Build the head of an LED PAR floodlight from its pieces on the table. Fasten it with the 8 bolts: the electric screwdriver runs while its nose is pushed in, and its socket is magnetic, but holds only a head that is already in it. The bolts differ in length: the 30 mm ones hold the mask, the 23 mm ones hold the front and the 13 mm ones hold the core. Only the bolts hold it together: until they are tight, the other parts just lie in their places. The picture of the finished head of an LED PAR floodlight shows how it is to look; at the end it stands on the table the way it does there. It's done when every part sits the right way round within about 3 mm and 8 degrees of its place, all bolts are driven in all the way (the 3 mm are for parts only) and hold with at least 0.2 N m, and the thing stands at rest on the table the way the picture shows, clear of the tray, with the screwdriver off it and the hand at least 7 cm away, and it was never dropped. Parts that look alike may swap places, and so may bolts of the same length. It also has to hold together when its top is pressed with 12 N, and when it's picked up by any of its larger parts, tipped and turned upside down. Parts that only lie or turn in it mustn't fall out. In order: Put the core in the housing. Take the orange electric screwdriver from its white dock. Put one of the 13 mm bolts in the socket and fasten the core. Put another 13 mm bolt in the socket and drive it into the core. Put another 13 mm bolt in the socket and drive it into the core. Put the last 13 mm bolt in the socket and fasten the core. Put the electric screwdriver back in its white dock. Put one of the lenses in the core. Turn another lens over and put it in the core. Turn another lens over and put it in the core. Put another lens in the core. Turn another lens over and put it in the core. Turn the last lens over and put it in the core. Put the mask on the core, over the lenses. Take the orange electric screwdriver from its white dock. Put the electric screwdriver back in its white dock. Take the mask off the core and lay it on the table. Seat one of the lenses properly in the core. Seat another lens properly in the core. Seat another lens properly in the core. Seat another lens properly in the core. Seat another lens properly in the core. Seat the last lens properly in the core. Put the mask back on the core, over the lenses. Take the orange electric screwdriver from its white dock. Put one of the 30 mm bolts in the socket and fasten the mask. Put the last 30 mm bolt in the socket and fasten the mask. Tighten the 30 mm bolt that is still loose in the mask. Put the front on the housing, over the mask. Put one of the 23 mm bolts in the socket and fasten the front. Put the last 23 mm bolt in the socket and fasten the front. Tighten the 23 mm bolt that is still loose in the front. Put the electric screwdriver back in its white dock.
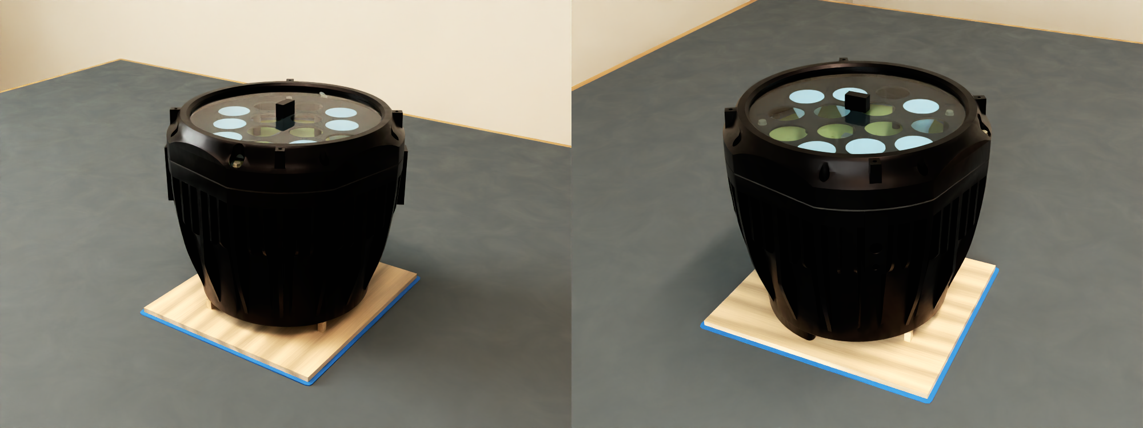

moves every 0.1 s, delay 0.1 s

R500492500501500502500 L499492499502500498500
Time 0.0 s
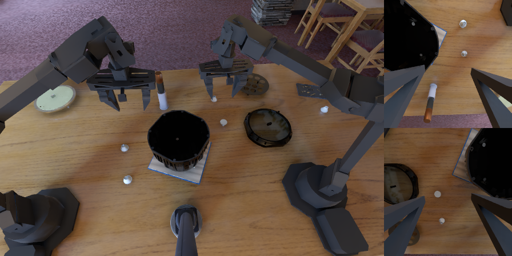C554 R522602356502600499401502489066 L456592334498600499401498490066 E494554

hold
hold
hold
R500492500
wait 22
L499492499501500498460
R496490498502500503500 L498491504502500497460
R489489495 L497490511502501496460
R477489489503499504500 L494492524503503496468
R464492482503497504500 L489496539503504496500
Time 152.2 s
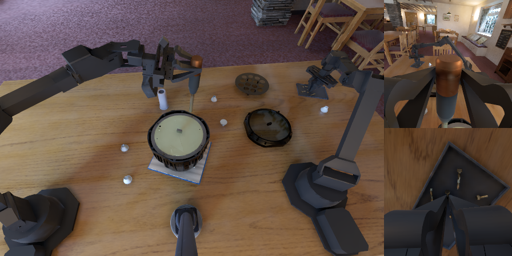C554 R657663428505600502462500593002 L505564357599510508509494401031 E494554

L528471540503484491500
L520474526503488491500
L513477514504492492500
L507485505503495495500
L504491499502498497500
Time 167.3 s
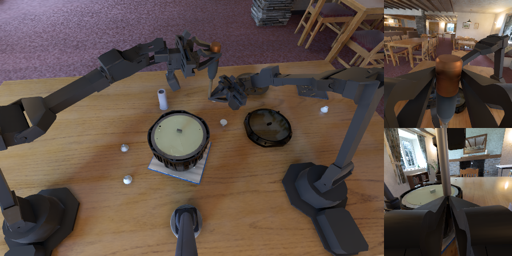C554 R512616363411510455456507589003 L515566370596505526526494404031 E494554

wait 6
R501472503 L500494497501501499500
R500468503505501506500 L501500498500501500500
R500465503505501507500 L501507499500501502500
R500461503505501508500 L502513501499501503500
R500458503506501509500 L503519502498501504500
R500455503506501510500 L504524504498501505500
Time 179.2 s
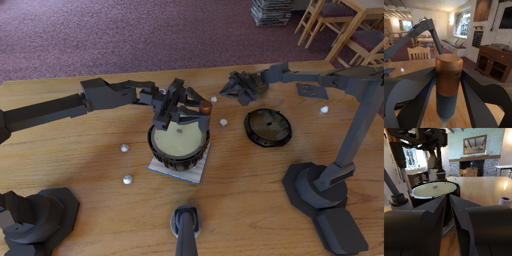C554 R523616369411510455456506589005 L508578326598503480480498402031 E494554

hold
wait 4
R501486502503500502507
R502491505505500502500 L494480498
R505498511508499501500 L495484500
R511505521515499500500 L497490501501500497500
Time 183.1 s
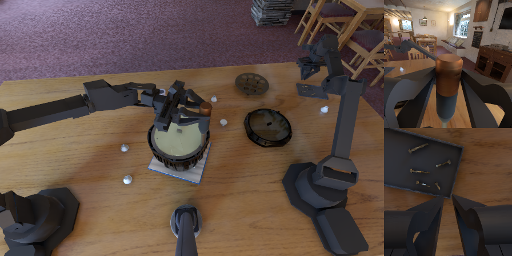C554 R648654441504600502400504496012 L508580327598503480480497402031 E494554

R506508501
R505503500 L501520501501500504500
R505498500
hold
hold
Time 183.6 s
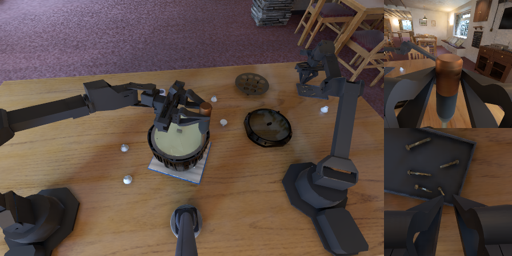C554 R649659441505600501400505495012 L508580327598503480480497402031 E494554

hold
hold
hold
hold
hold
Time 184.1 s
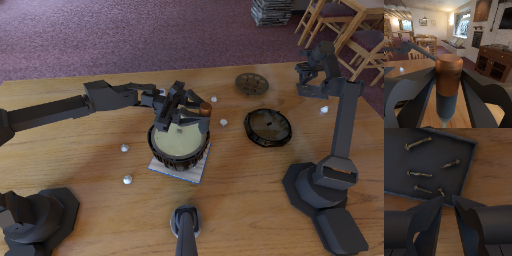C554 R649660441505600501400505495012 L508581327598503480480497402031 E494554

hold
hold
hold
hold
hold
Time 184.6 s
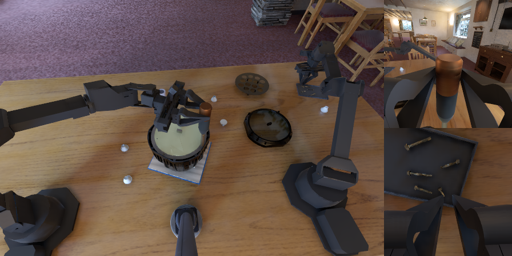C554 R649660441505600501400505495012 L508581327598503480480497402031 E494554

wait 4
L500513500502500503500
L499504499502500501500
L498495498502500499500
L496486497502500497500
L495478496503500496500
L494472495503500495500
L494466495504500495500
L494460494
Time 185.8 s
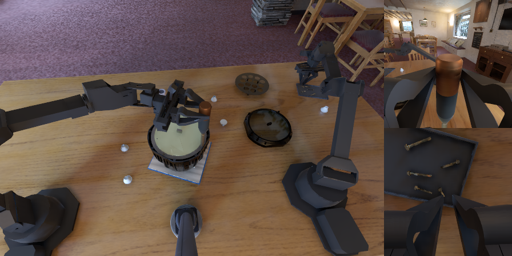C554 R649660441505600501400505495012 L508580327598502480480497402031 E494554

L494453494
L493446494503500493500
L492443494
L493450494
L494459495
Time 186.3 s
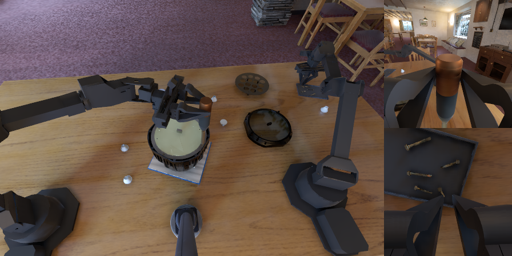C554 R649660441505600501400505495012 L508574326598502480480498402031 E494554

hold
hold
hold
hold
hold
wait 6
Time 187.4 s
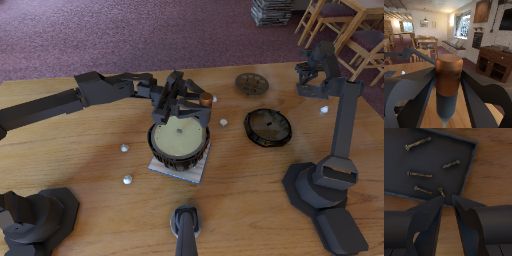C554 R649660441505600501400505495012 L508572326598502480480498402031 E494554

hold
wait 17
R504489502503501499500 L494472497502500495500
R506488503503503499500 L497475502501499496500
R508487503503505499500 L499477508501498497500
R509486502503506499500 L502475517501495498500
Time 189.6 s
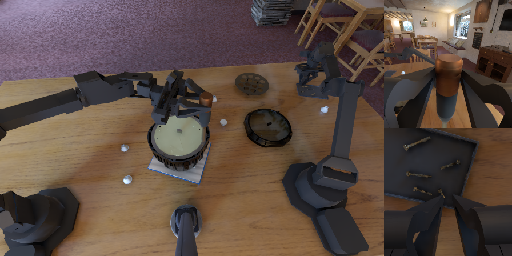C554 R649660441505600501400505497012 L508571326598502480480498402031 E494554

R510489502503506499500 L506475528501492499500
R508493502 L508474543500487500500
R507496502 L509471554501484500500
R505499502 L509470560501482500500
R504498502 L507468563501481498500
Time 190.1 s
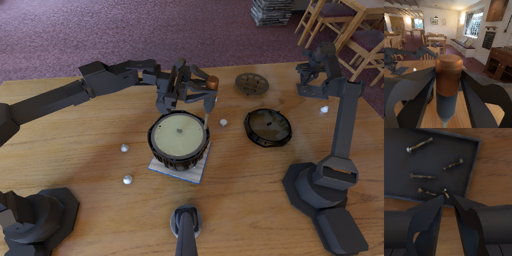C554 R651661441505600501400505501012 L513568341600507495495495400031 E494554

R504496502 L505466565502480497500
R504494501 L502465564502479495500
R503492501 L498467558503481494500
R503489501501501500488 L494472548503484494500
L492481534503489495500
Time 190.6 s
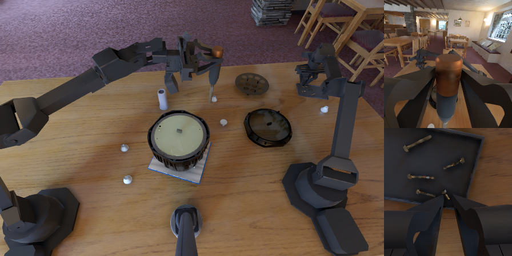C554 R651662441505600501400505501006 L515564365598506520520494402031 E494554

L492487521502492496500
R504490503 L493489511
L494488504
R501485504503500499500 L496482496502500497500
hold
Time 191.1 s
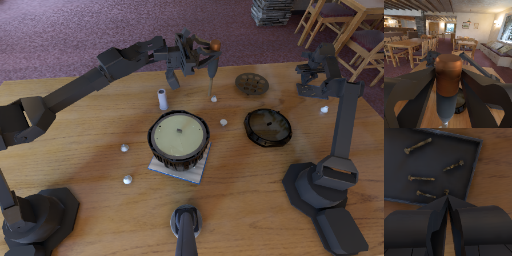C554 R651662441505600500400505501000 L515565370597505526526494404031 E494554

L496479495
hold
hold
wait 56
R501485504504500499514
R501485504504500499512
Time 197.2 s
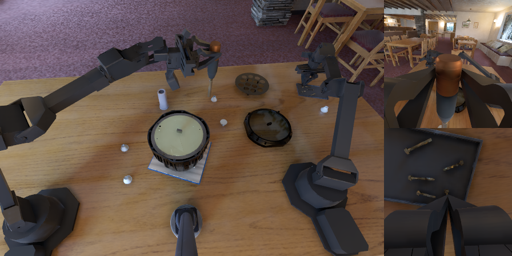C554 R651662440505600500400505501000 L515566370597506525525495403031 E494554

R501484504
hold
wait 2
R501478505
R502470507505500499500
R502463508507500498500
